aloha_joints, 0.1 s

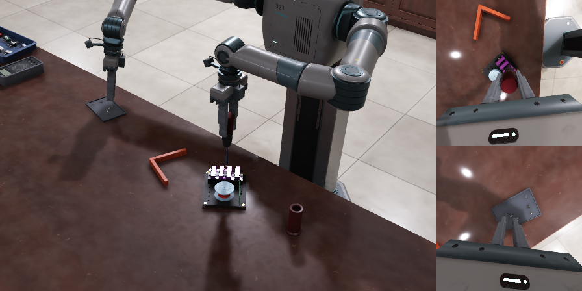R joints 78 81 -92 111 -102 69 -97, 513 -516 66, 18 1 -98, -76 -63 -14, 18. L joints 94 25 -88 108 -86 92 -2, 546 56 198, 0 0 -100, -100 -7 0, 38. Torso joints 663. Base. Camera 1709 943 1217, -63 -50 -60, -63 77 2
[1.632, 0.430, -1.538, 1.889, -1.502, 1.610, -0.040, 0.29, 1.361, 1.416, -1.602, 1.946, -1.784, 1.204, -1.688, 0.14, 0.663, 0.000, 0.000, 0.000]

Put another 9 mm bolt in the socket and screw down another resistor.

[1.633, 0.430, -1.538, 1.889, -1.500, 1.611, -0.040, 0.22, 1.342, 1.450, -1.614, 1.963, -1.960, 1.212, -1.781, 0.14, 0.663, 0.000, 0.000, 0.000]
